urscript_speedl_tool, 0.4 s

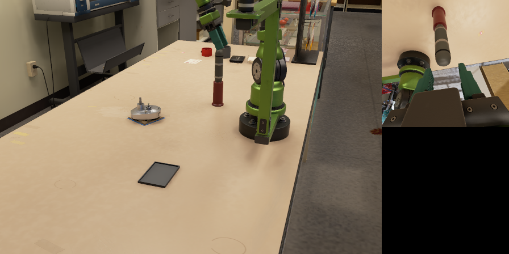R 115 334 1498, 41 90 -14, 34 0 94, 50. Camera 576, 0 41 91, 100 0 0

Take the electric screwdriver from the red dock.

speedl(in_tool([0.016, 0.000, 0.032, 0.00, 0.00, 0.00]), a=5)
rq_move(119)
